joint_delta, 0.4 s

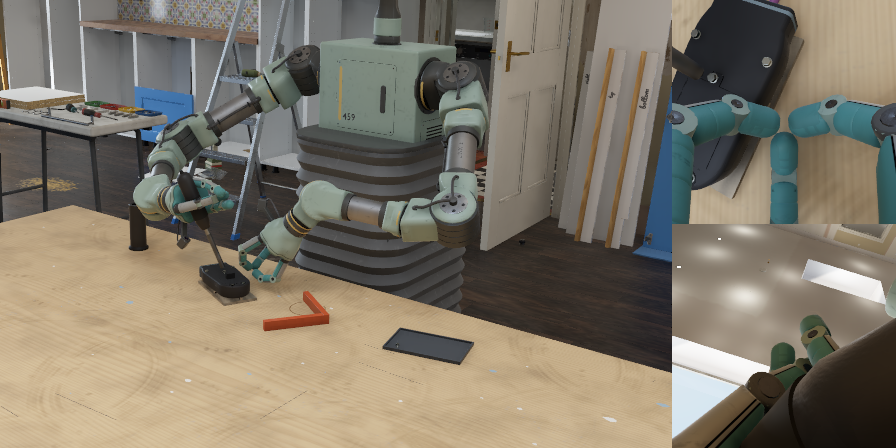R joints 51 41 -71 83 -14 53 -25, 539 -49 215, 16 97 20, -95 10 30, 25, tips 0 27 135, 14 14 156, -13 7 154. L joints 51 28 -78 111 -143 62 -92, 433 -53 38, 17 -64 -75, -90 -40 14, 8, tips 0 12 133, 10 -6 133, -10 -6 133. Torso joints 356. Base. Camera 1760 1157 689, -77 -57 -29, -60 80 3

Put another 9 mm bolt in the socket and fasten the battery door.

R502501498502500496504504t506508493i499495498m498498501 L500500500500500500500499t500500500i500500500m500500500 B500500500
